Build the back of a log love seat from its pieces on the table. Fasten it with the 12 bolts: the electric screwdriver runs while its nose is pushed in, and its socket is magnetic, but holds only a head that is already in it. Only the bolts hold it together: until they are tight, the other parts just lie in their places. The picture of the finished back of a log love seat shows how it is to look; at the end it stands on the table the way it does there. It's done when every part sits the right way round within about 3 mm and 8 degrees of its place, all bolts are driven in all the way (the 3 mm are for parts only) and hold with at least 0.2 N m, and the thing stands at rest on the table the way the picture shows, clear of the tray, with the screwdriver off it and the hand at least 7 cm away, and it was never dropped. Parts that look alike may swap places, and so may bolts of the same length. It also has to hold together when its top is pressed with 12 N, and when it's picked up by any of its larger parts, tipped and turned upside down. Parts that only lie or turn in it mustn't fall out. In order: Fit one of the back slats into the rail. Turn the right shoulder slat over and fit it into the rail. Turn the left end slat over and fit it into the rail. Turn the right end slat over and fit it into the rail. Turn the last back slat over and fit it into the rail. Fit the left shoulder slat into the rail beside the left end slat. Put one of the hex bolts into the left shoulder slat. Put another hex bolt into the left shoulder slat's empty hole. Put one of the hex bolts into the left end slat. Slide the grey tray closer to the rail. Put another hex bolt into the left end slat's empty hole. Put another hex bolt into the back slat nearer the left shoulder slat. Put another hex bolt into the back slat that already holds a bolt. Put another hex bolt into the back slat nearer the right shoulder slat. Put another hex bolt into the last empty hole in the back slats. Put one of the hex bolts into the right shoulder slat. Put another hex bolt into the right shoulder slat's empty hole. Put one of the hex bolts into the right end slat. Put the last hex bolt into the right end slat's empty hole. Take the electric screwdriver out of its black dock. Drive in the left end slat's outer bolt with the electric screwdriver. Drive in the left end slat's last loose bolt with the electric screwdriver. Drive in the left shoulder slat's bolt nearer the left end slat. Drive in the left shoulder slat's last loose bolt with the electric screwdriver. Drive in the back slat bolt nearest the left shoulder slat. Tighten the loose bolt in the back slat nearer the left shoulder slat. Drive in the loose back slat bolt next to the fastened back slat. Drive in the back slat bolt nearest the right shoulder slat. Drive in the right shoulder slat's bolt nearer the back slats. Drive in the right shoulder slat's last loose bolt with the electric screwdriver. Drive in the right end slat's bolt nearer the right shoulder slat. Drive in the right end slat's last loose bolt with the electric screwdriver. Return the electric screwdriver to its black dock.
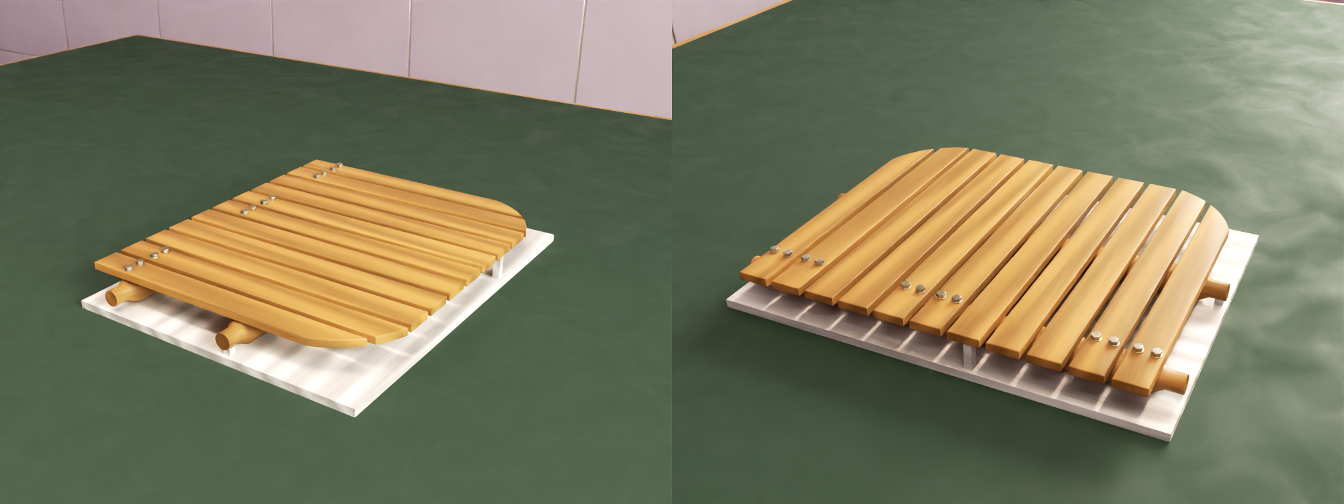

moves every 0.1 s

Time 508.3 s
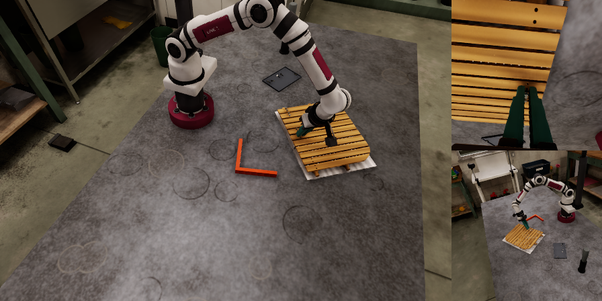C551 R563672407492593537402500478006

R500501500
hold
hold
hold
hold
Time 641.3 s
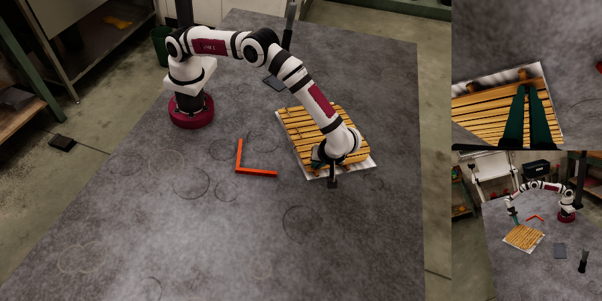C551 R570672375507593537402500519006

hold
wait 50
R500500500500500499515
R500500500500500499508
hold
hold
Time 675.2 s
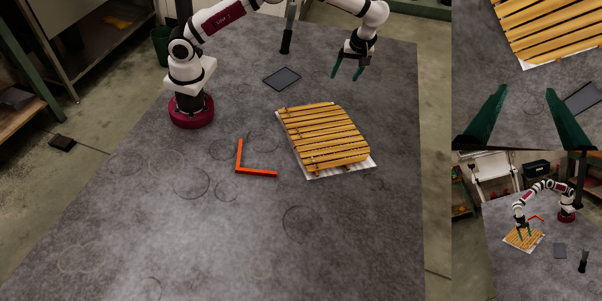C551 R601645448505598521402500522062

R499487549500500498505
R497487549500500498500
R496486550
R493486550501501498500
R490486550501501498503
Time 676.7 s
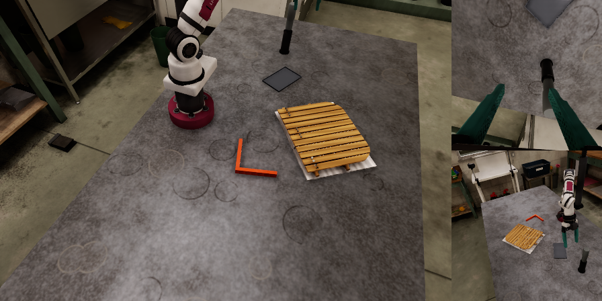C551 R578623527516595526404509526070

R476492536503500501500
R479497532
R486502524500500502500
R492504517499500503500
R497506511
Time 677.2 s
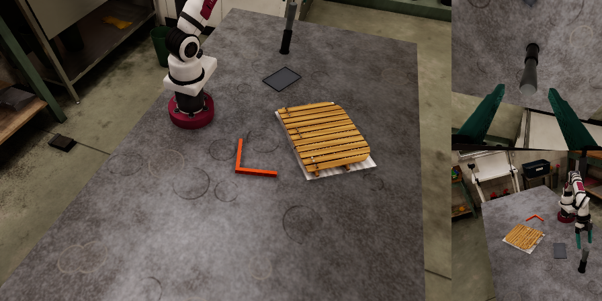C551 R568622543513596526404506526070

R501506505499500502500
hold
R501501500
hold
hold
R500500500
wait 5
R500501500
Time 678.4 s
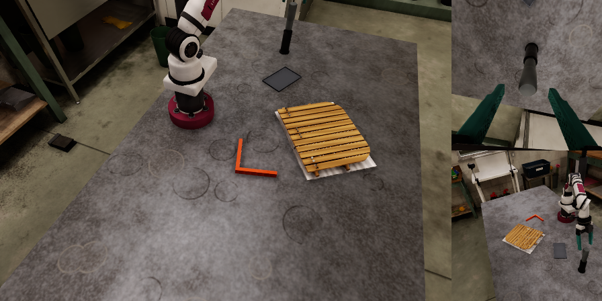C551 R568623543512596525404505526070

R500505501
R500510502499500501500
R500517504497500502500
R501524506497500503495
R501529507497500504500
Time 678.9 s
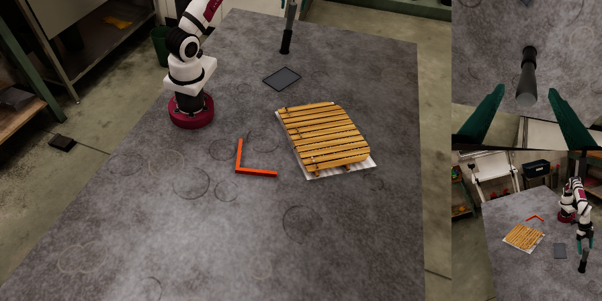C551 R569632545508597522403502526065

R501531507497500503484
R501530506498500502500
R502528504499500501493
R502523504
R502519504500500500500
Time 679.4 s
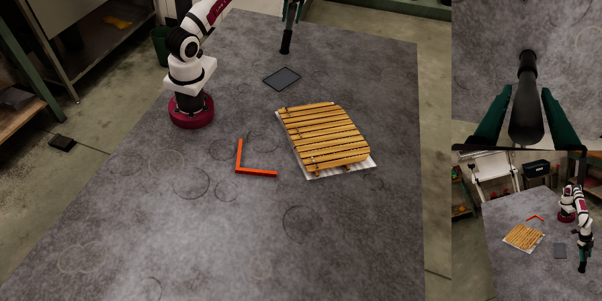C551 R569647548505598519403500526047

R501513502
R500508501
R500504501
hold
R500500500
R500500500500500500460
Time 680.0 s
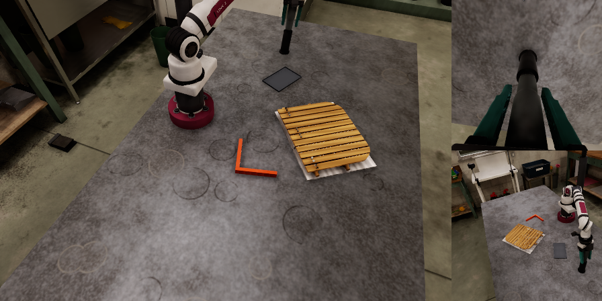C551 R569650549505598519403500526047

R500500500500500500460
R500500500500500500460
R500500500500500500490
R500500500500500500490
R500500500500500500490
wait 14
R500496500
R500491500
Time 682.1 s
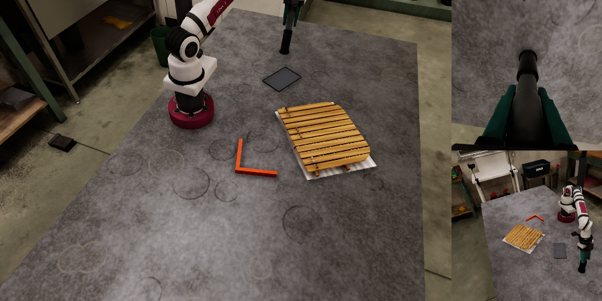C551 R569650549505598519403500526035

R500482500
R499474500
R498467498501500499500
R498465496503500497500
R495464494505500495500
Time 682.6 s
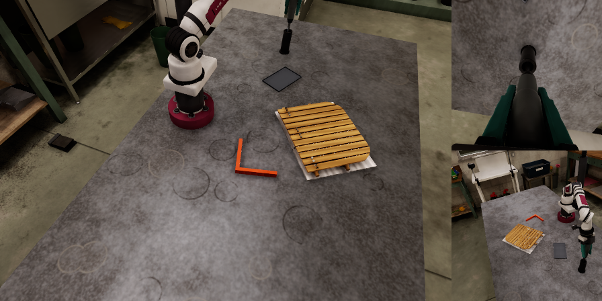C551 R569636548507597521403502526035

R493465492506500494500
R493467488506501495500
R495472482505502496500
R501480472503506497500
R508487463500509499500
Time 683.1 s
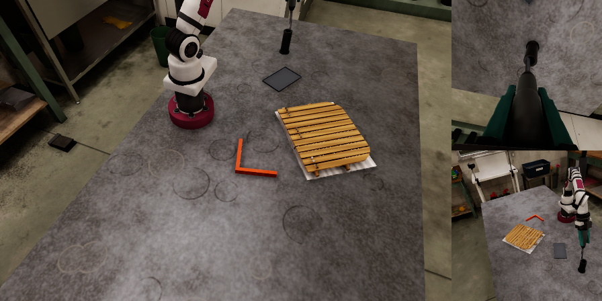C551 R567620539518594530405508531035

R513494456499511502500
R516499453498513503500
R516501451498514502500
R514502450498515502500
R510503449498515503500
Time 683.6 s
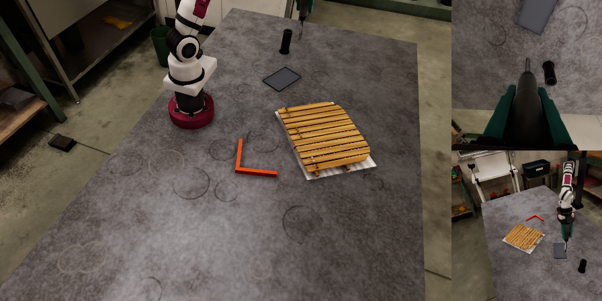C551 R574619514522594525415506552035

R506504448497515503500
R502503447497515503500
R499503447498515503500
R497504447498515503500
R495505448498515504500
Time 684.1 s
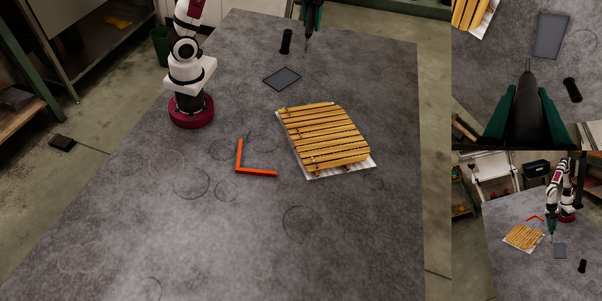C551 R575621486523596517432503574035

R492505448498516504500
R489505448498516503500
R484505449498516503500
R480506450499517504500
R478507452499517504500
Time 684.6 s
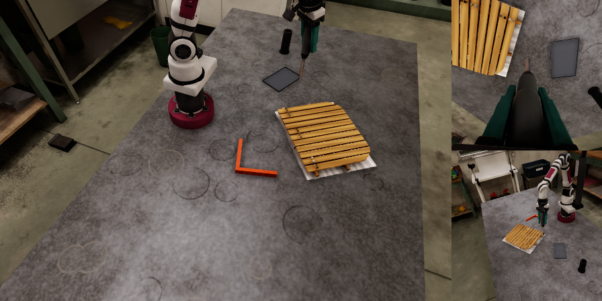C551 R567624459521597510457500590035

R477508455498516504500
R479511464498513504500
R484514474499510503500
R491513485499506502500
R497510493
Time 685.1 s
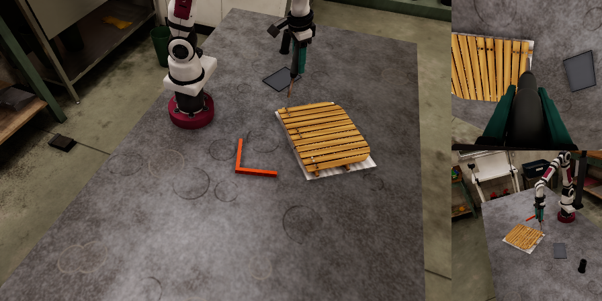C551 R558631442519598505477500597035

hold
R500501500
hold
hold
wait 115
R500503500
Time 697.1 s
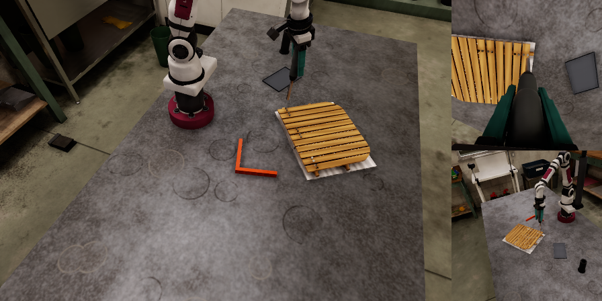C551 R558632441518598504477500597035

R500508500
R500513500
R501517500
R501515500
R500510500
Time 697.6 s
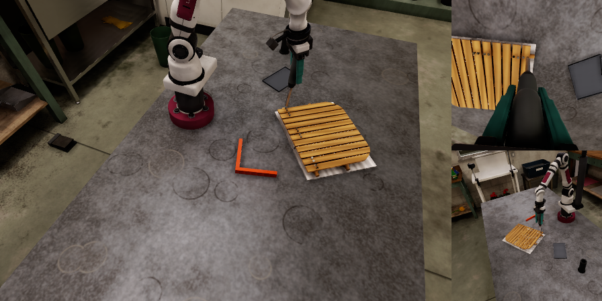C551 R558640441518598504477500597035

R500506500
R500504500
R500503499
R500502499
hold
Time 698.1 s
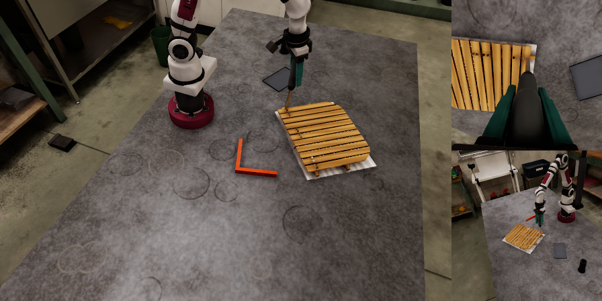C551 R558642441518598504477500597035

R500502500
hold
R500502500
R500503500
hold
R500503500
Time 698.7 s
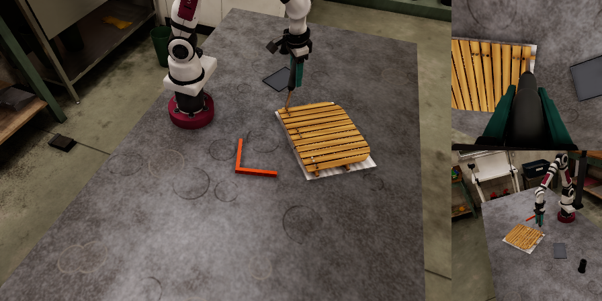C551 R559643441518598504477500597035

R500504500
hold
R499503499
hold
R499503500
